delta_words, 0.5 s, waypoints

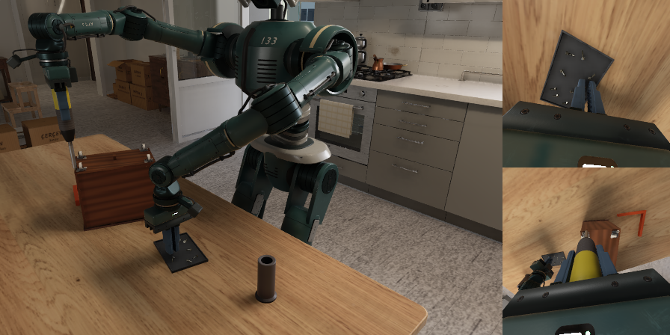R -479 236 941, 1 100 0, -53 0 85, 38. L -197 545 800, 0 100 0, -71 0 -70, 7. Base. Camera 577, 0 38 93, 100 -1 0

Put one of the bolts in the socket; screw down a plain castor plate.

R left 1 down 4 cw 1 tipleft 1 close 37 L right 0 open 2 B500500500
